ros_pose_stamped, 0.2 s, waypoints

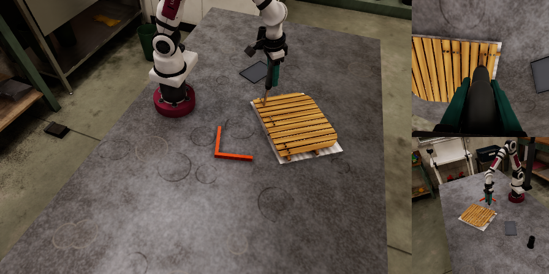R 357 97 166, 16 12 -98, -57 82 0, 34. Camera 403 -648 745, -23 56 -79, 93 38 0
pose: {position: {x: 0.3573, y: 0.0969, z: 0.1660}, orientation: {x: -0.300, y: 0.949, z: 0.031, w: 0.095}}
gripper: {position: 0.0345}

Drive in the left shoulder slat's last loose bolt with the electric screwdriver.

pose: {position: {x: 0.3564, y: 0.0965, z: 0.1629}, orientation: {x: -0.300, y: 0.949, z: 0.029, w: 0.095}}
gripper: {position: 0.0245}
